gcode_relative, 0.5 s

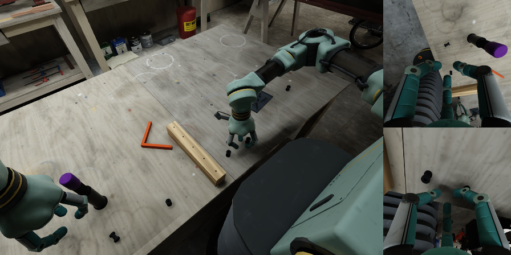R 364 -126 54, -17 -6 -98, -16 -98 9, 28, tips 0 -22 147, 19 11 147, -19 11 146. L 388 409 259, 0 0 -100, 96 28 0, 27, tips 0 22 146, 19 -10 146, -19 -10 146. Base. Camera 151 245 661, 51 -35 -78, -61 -79 -5

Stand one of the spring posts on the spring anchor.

T1 G91 G1 X8.3 Y32.3 Z-25.3 A2.0 B-5.4 C0.0 S24.2
T1 M100 (thumb) 0.0 1.9 0.0
T1 M100 (index) -0.6 -0.1 0.6
T1 M100 (middle) 1.0 -0.4 0.4
T2 G91 G1 X0.0 Y0.0 Z0.0 A0.0 B0.0 C0.0 S27.7
